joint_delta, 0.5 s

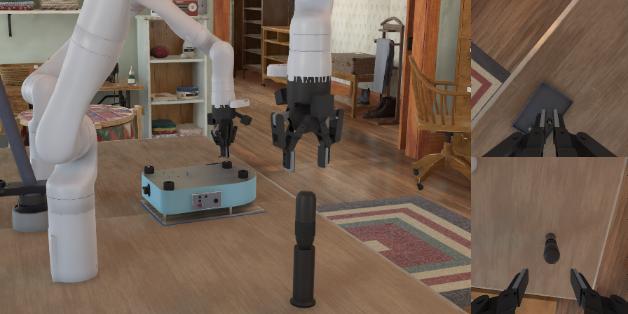R joints -38 24 -3 82 1 75 133, 442 -606 278, 0 0 -100, 99 14 0, 62. L joints -22 51 -30 81 22 53 38, 613 360 67, 1 -9 -100, -76 -65 5, 8. Camera -65 -1671 565, 32 92 -24, 94 -33 1

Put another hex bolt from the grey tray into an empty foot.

L414487356555408552660498
